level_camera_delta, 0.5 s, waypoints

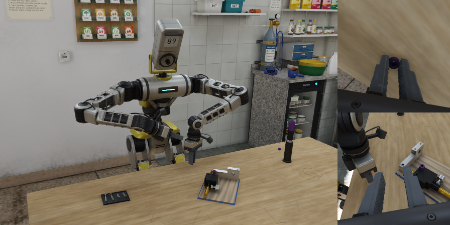R 50 546 1371, 80 45 40, 50 -14 -85, 27. L 129 738 1518, -5 100 -2, -56 -4 -83, 15. Base. Camera 779, 0 30 95, 100 -1 0

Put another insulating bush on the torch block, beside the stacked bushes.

R502505503502501498500 L504462479477490556485 B500500500
